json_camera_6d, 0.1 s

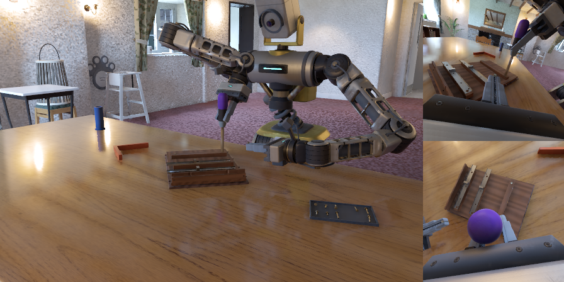R 38 -79 1223, -38 92 -11, -66 -19 72, 29. L 121 18 1098, -79 -7 60, 60 -20 77, 2. Base. Camera 1151, 0 -97 -26
{"right": {"position": [0.038, -0.079, 1.223], "rotation": [-0.645, -0.348, -0.680, -0.662, -0.189, 0.725], "gripper": 0.029}, "left": {"position": [0.121, 0.018, 1.098], "rotation": [-0.067, -0.977, -0.204, 0.604, -0.203, 0.771], "gripper": 0.002}, "base": [0.000, 0.000, 0.000]}

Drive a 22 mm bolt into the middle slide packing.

{"right": {"position": [0.038, -0.076, 1.224], "rotation": [-0.650, -0.335, -0.682, -0.662, -0.190, 0.725], "gripper": 0.000}, "left": {"position": [0.121, 0.018, 1.098], "rotation": [-0.068, -0.977, -0.204, 0.604, -0.203, 0.771], "gripper": 0.000}, "base": [0.000, 0.000, 0.000]}
